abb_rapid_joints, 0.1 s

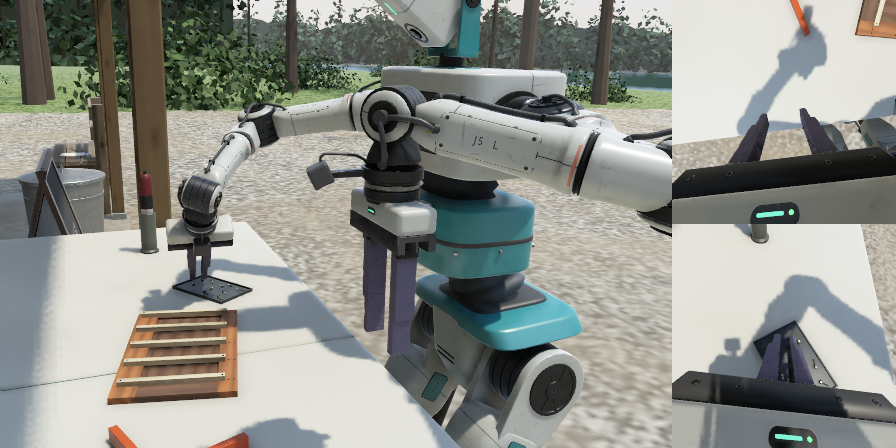R joints 79 40 -103 94 62 -104 -29, 454 -358 794, -5 -60 -80, -100 7 1, 13. L joints 77 78 -67 127 94 -100 49, 341 330 938, 0 0 -100, 0 -100 0, 56. Torso joints 329. Base. Camera 656 948 1257, -36 -90 -26, -93 37 2
T_ROB_R: MoveAbsJ [79.0,40.4,-102.6,94.1,61.8,-103.7,-29.3], vmax, fine, tool0;
T_ROB_R: g_MoveTo 13.1;
T_ROB_L: MoveAbsJ [77.4,77.9,-67.2,127.1,94.5,-100.0,49.1], vmax, fine, tool0;
T_ROB_L: g_MoveTo 55.8;
Set_torso [329.4];
Set_base [0.0,0.0,0.0];

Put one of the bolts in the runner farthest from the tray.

T_ROB_R: MoveAbsJ [78.4,39.5,-102.9,92.0,60.5,-102.3,-30.6], vmax, fine, tool0;
